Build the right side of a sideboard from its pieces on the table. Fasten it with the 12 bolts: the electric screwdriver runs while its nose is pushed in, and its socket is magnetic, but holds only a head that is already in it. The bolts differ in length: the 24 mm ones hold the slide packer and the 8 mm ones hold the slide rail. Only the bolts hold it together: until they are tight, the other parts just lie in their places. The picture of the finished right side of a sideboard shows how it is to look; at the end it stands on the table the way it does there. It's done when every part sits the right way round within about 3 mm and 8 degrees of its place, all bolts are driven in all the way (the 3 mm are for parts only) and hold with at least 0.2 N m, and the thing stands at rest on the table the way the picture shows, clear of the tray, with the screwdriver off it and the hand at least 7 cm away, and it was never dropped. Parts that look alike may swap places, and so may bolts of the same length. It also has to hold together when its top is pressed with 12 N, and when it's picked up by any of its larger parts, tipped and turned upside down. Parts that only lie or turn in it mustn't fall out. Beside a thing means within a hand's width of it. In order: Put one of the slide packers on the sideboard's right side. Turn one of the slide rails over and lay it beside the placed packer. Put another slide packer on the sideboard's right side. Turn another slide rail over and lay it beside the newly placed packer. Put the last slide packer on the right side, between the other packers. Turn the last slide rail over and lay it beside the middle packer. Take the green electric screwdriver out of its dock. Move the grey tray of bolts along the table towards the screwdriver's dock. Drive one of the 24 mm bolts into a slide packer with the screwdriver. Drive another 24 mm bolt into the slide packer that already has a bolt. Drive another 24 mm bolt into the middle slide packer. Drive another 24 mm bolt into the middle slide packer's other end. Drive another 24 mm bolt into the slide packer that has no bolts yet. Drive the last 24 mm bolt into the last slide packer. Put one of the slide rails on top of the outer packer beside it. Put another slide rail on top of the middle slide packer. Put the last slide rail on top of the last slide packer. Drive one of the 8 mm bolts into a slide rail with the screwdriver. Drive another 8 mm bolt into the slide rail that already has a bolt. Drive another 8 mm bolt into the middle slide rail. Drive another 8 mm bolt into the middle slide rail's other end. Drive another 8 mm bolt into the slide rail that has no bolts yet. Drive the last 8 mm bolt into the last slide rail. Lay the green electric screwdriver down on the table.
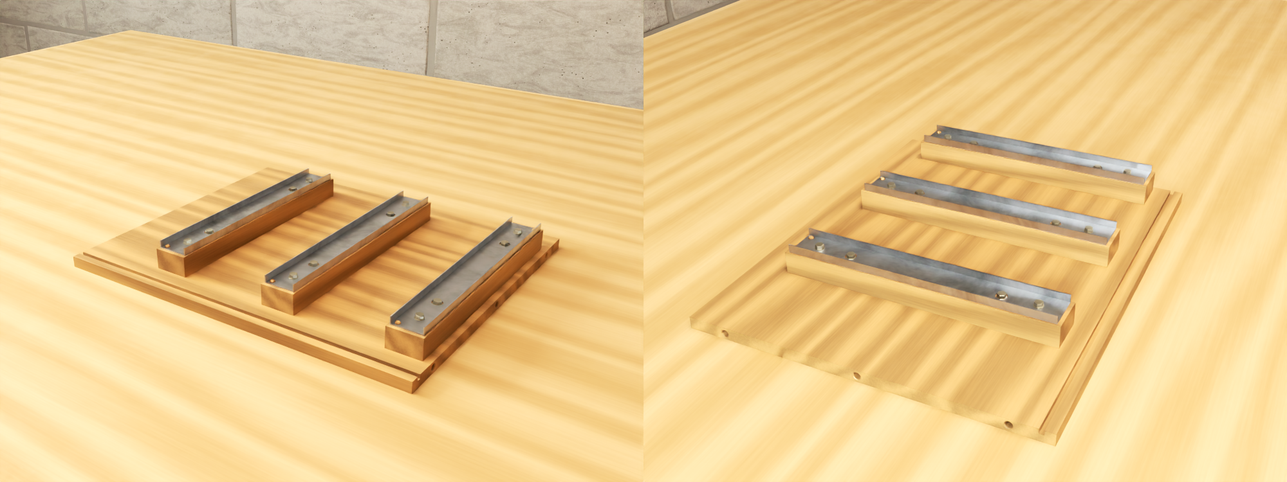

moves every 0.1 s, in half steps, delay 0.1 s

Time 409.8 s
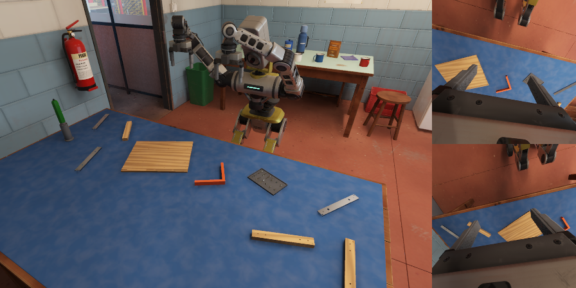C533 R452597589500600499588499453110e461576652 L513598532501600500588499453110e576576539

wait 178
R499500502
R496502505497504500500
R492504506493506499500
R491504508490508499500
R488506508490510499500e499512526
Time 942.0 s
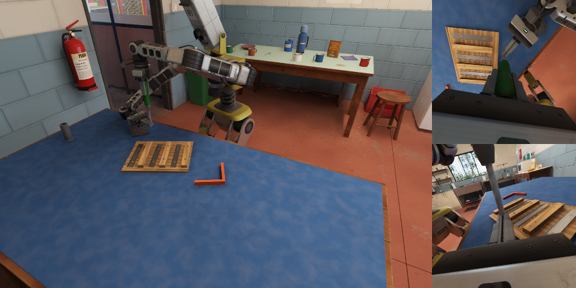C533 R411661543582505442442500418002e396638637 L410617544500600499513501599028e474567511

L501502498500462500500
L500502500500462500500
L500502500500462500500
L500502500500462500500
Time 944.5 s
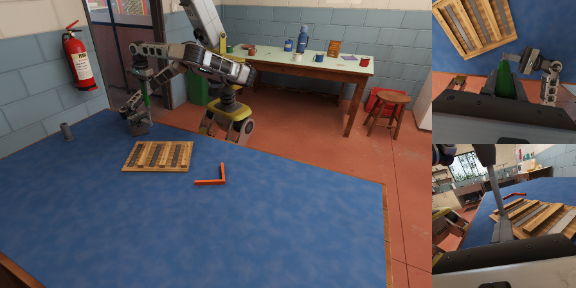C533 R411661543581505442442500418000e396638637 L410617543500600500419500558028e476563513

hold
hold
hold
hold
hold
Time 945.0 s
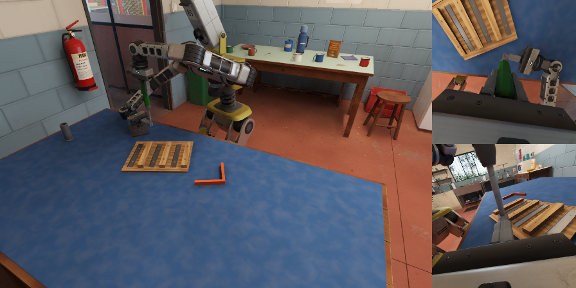C533 R411661542581505442442500419000e396638637 L410617543500600500419500558028e476563513

hold
hold
hold
hold
hold
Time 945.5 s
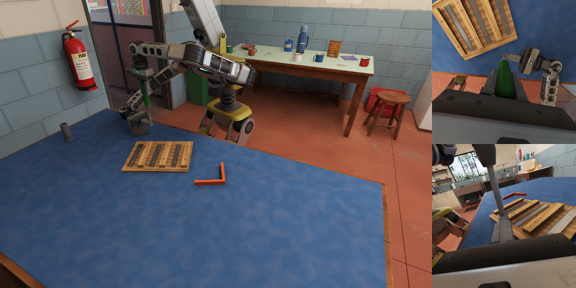C533 R411661542581505442442500418000e396638637 L410617543500600500419500558028e476563513

hold
hold
hold
hold
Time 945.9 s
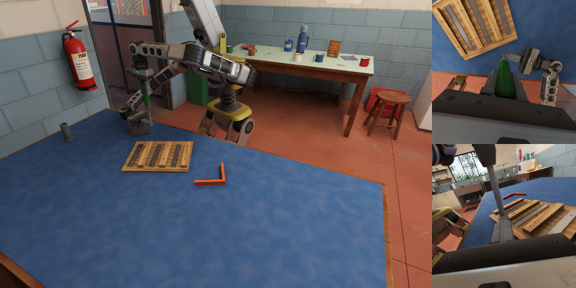C533 R411661542581505442442500418000e396638637 L410617543500600500419500558028e476563513

hold
R500500500500500500514
R500500500500500500512
hold
hold
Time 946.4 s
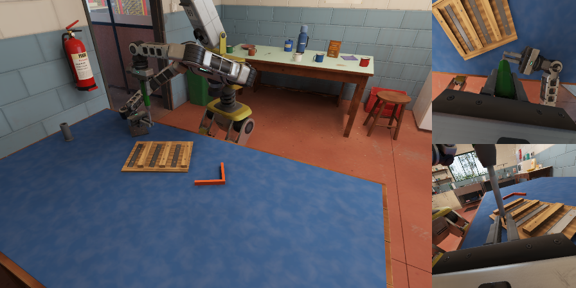C533 R411661542581505442442500418012e396638637 L410617543500600499419500558028e476563513

R493500505
R479498516
R464496527508508499500
R458490530525524498500
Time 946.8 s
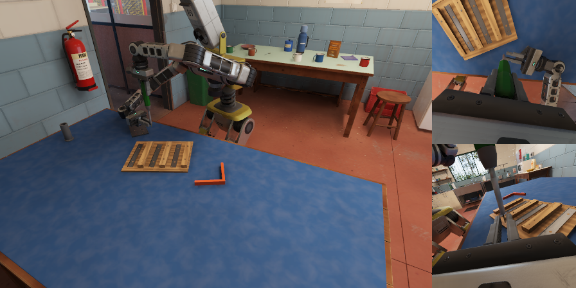C533 R408660545581505442441501419012e395637638 L410617543500600499419500558028e476563513

R460486529541536495500 L501498496
R462484526546542495500 L501502480
R465488525548546496500 L498510459
R467492527548546496500 L498518438
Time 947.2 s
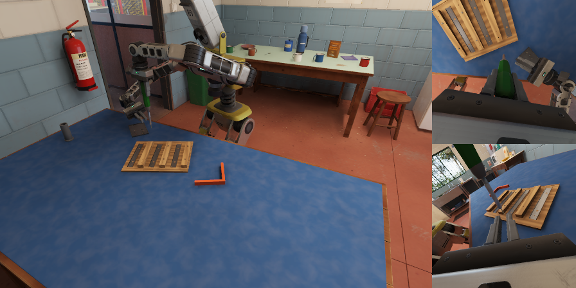C533 R399657551563524426422524442012e394627652 L410618540500600499419500558028e476564512

R467496530549544495503 L498520425
R467504530549544495500 L499522418
R466512531549546495495 L498522425
R464516533549546495500 L498516443
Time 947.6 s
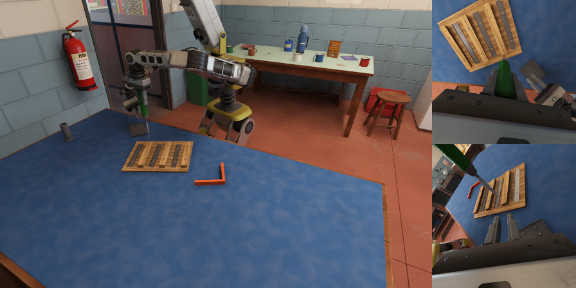C533 R392658557537551422410541484015e395611664 L410623524500600500419500558028e479567504

R467518535549544495496 L499508465
R469518537549544495500 L500502484
R468520538549546495500
R466524540549546495500
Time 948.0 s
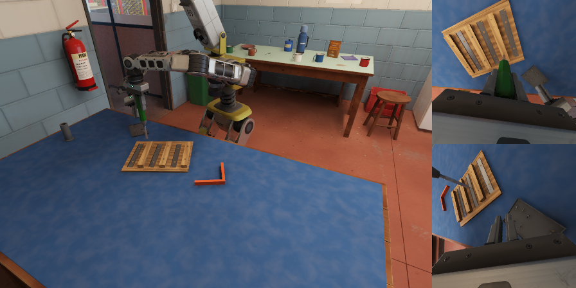C533 R385661565516576437414542530009e396604667 L410625517500600500419500558028e480570501

R466530540549546495500
R468538541551546496500
R471542541551546496500
R473544540549546495500
